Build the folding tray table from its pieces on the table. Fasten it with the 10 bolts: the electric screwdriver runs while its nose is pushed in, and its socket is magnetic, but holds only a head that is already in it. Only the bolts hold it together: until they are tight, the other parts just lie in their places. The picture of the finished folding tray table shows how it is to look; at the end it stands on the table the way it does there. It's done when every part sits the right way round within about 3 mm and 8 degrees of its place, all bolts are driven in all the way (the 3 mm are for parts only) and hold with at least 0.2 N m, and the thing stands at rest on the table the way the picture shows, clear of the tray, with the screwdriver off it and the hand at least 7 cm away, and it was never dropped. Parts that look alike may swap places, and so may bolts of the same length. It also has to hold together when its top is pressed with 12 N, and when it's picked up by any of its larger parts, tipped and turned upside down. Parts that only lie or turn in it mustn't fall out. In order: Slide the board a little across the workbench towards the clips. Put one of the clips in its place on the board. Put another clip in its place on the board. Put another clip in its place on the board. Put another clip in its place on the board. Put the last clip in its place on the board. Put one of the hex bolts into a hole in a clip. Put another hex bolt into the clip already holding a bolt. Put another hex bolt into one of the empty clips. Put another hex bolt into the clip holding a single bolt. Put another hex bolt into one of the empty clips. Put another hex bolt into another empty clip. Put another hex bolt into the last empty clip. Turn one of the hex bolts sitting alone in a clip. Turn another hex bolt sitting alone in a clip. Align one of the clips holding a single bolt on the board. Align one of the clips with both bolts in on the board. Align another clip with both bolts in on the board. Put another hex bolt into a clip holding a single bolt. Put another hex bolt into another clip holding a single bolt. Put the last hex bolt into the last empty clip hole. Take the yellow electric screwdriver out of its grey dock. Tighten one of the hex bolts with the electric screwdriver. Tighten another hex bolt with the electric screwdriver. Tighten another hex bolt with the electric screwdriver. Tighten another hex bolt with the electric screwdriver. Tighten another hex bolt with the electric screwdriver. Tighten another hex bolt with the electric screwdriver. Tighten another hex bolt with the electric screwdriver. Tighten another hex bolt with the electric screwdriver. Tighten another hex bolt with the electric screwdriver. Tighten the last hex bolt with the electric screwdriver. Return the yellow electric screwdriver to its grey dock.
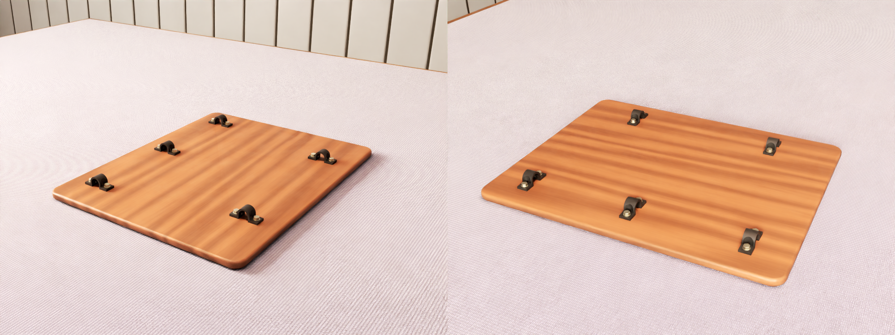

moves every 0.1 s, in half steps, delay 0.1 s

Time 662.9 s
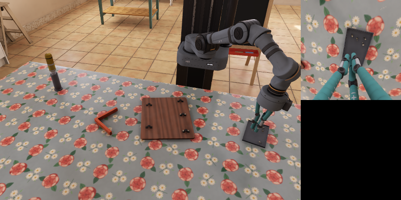C537 R610681439482598505581512558010e600590485

R434498544525440527500
R428498542530440526500
R428498542531442527500
R432498542534444525500
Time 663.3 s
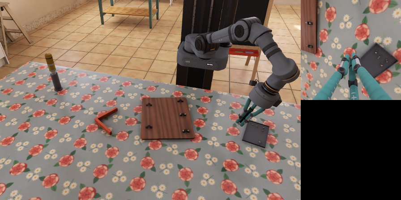C537 R597680446463592511551510585010e601589487

R434500544536446524500
R431502545541448523500
R431502547543450522500
R433502546546450519500
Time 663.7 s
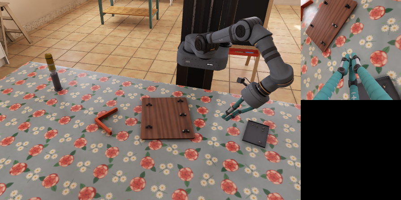C537 R583680455443580517514489598010e602590487

R434502544548454519500
R434500544551456518500
R436500545555458517500
R436500545557462518500
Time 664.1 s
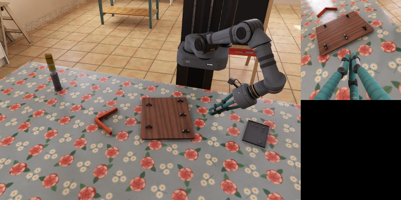C537 R567680466425562523484449584010e603592486

R436500545557464518500
R433500546558468516500
R431500545558470514500
R431500545561474513500
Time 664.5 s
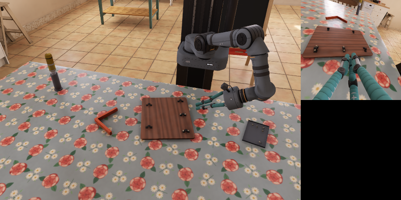C537 R554680474414544526476420554010e604598483

R439504541559480512500
R447508534551484510500
R461512525539490508500
R473518519527494507500
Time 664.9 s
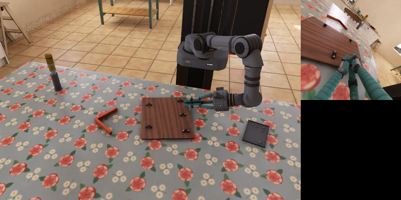C537 R543682481408526528478404517010e602607479

R484522510516496503500
R492524504
R497520501
hold
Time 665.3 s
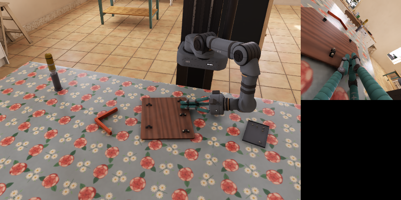C537 R541687483407522528480403510010e602614477

R501502498
hold
hold
hold
hold
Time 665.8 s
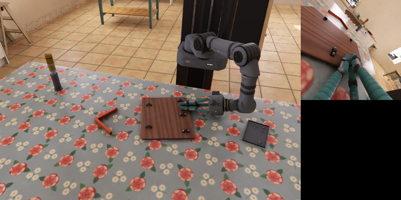C537 R541687483407523528479403510010e602614477

hold
hold
hold
hold
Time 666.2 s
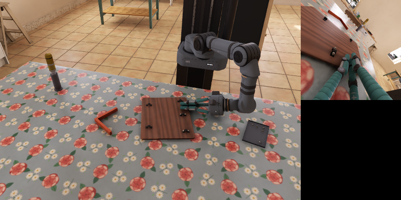C537 R541687483407523528479403510010e602613477

hold
hold
hold
hold
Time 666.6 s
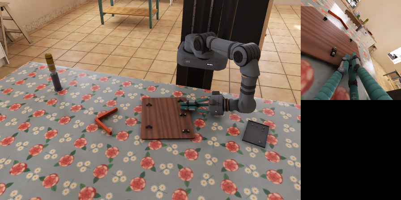C537 R541687483407523528479403510010e602613477

hold
hold
R500502500
hold
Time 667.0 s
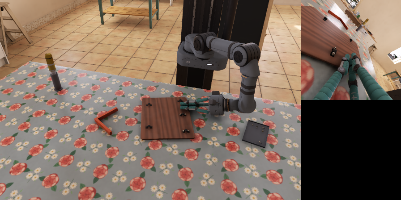C537 R541687483407523528479403510010e602614477

hold
hold
hold
hold
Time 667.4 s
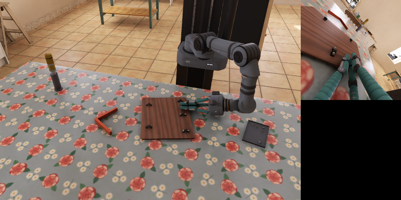C537 R541687483407522528480403510010e602614477

hold
hold
hold
hold
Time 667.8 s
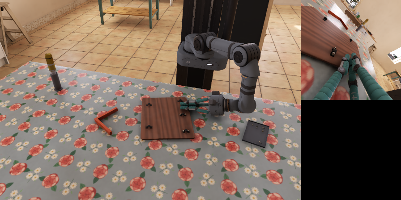C537 R541687483407522528480403510010e602614477

hold
hold
R500502500500500500505
hold
hold
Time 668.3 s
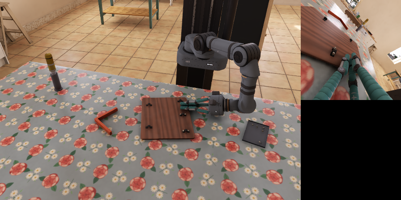C537 R541687483407522528480403510015e602614477

hold
hold
hold
hold
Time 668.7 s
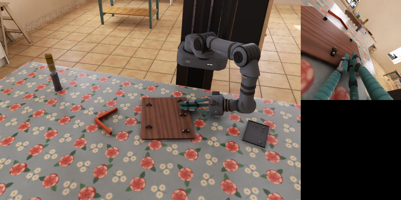C537 R541687483407522528480403510014e602614477

hold
hold
hold
hold
